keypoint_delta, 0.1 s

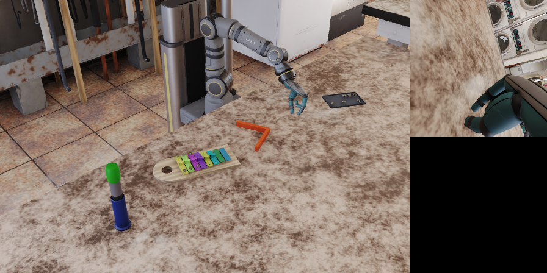R 306 893 1406, -17 92 -35, 81 -7 -58, 4, tips 12 27 104, 13 51 105, 5 37 62. Base. Camera 967, -2 58 82, 100 3 0

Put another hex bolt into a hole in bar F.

R551500543514500490510501501t500500500i500499500m500500500 B500500500
